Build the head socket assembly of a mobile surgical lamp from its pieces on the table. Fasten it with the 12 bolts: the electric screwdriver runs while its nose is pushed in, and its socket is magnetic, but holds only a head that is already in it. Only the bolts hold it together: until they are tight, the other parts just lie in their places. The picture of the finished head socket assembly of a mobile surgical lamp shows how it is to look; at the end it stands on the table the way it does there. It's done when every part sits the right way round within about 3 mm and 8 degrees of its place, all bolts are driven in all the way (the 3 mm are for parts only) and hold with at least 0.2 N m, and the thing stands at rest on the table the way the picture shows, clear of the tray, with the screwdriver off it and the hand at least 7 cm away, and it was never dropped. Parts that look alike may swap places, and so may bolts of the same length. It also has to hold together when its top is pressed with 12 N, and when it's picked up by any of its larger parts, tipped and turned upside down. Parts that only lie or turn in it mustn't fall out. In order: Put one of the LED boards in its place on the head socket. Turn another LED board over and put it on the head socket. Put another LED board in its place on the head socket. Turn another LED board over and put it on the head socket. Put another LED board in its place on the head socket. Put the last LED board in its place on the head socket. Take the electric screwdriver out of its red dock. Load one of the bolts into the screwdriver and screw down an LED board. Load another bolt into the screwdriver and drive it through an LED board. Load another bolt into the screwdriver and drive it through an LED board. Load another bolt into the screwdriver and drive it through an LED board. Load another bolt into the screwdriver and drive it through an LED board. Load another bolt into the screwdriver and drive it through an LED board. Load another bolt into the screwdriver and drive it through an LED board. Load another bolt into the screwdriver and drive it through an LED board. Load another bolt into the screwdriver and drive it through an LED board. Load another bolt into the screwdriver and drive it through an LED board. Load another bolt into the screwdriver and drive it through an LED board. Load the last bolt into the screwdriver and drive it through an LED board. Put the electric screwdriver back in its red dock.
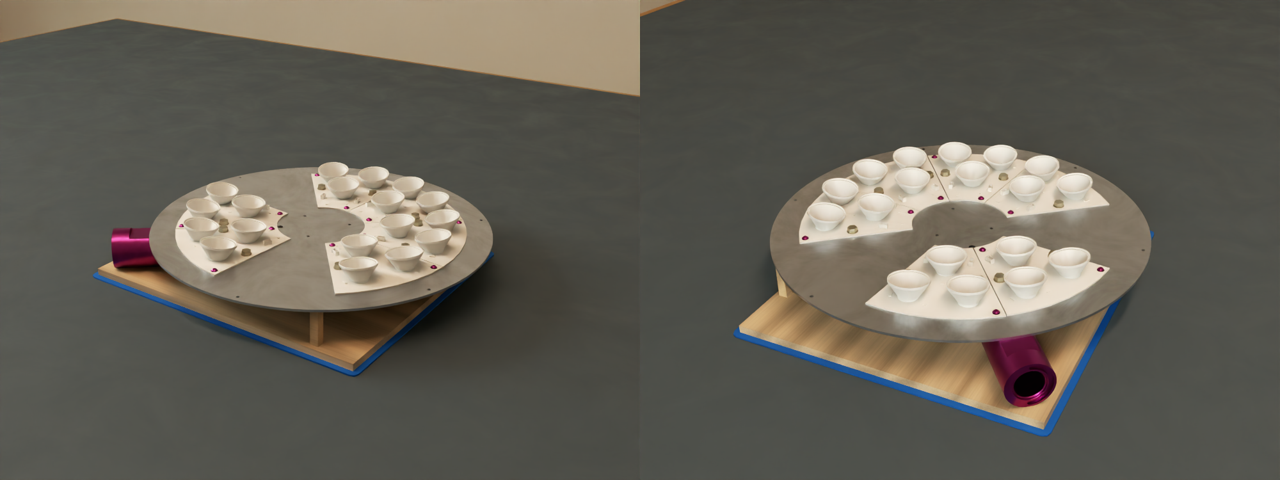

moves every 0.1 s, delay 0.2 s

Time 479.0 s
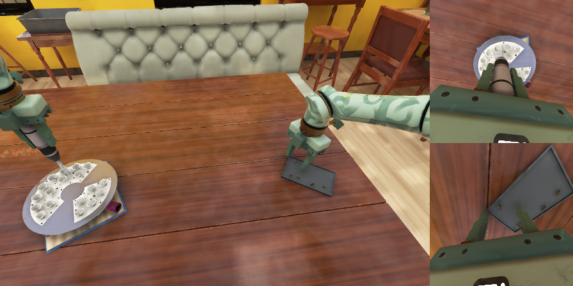C546 R565631357495600498546501411056e602548302 L393597342496600500599504513032e382541269 E492546

hold
hold
hold
hold
hold
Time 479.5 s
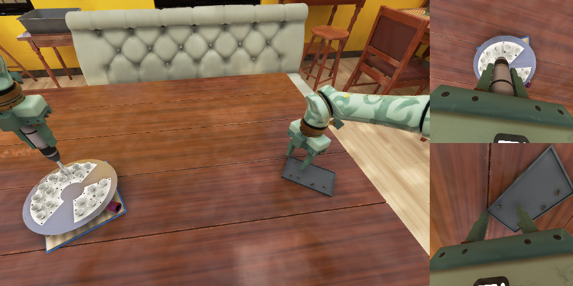C546 R565631357495600498546501411056e602548302 L393597342496600500599504513032e382542269 E492546

hold
L500504499
hold
hold
hold
